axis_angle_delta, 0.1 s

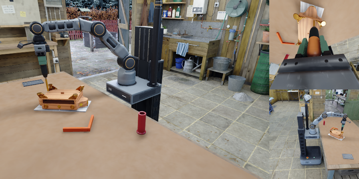R 597 -126 279, -1 0 -100, -33 -94 1, 34. Base. Camera 903 994 549, -63 -67 -39, -74 68 3

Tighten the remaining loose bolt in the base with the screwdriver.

position: 0.0 0.0 0.2; rotation: -0.05 -0.96 -0.28 0.1; gripper: 2.0
base: 0.0 0.0 0.0
